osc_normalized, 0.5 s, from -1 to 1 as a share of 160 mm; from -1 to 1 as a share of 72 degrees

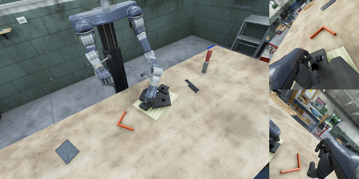R 442 -229 278, 33 0 -95, 94 8 33, 21, tips 17 22 107, 17 71 108, 6 44 74, -10 40 66, -21 40 60. L 539 -8 67, -4 -1 -100, -52 86 1, 11, tips 18 -28 107, 18 -64 108, 6 -44 64, -10 -42 57, -22 -41 52. Base. Camera 1101 -364 829, -67 30 -68, 51 85 -12

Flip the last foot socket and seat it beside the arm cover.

[0.000, 0.000, 0.000, 0.000, 0.000, 0.000, 0.55, 0.000, 0.000, 0.000, 0.000, 0.000, 0.000, 0.000, 0.000, 0.000, 0.000, 0.000, 0.000, 0.000, 0.000, 0.000, 0.013, -0.002, -0.058, 0.003, -0.002, -0.004, 1.00, 0.000, 0.000, 0.000, 0.000, 0.000, 0.000, 0.000, 0.000, 0.000, 0.000, 0.000, 0.000, 0.000, 0.000, 0.000, 0.000, 0.000, 0.000]
